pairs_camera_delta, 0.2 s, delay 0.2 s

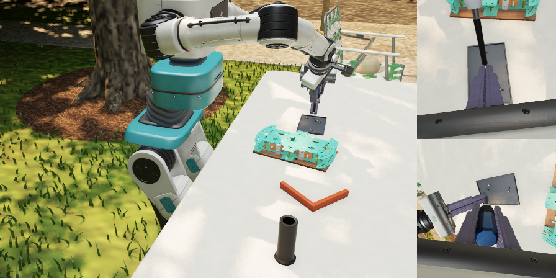R 366 -150 1348, 19 41 89, -62 75 -21, 28. L 390 -105 1478, -16 97 -17, -96 -12 25, 2. Base. Camera 658, -1 -88 -47

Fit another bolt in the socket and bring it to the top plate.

R: position x=+0 y=+0 z=+1 rotation rx=-6.6 ry=-14.1 rz=-32.6 grip=-10 | L: position x=+0 y=-1 z=-1 rotation rx=-0.2 ry=+0.0 rz=+0.0 grip=-1 | base forward=+0 left=+0 turn_left=+0.0
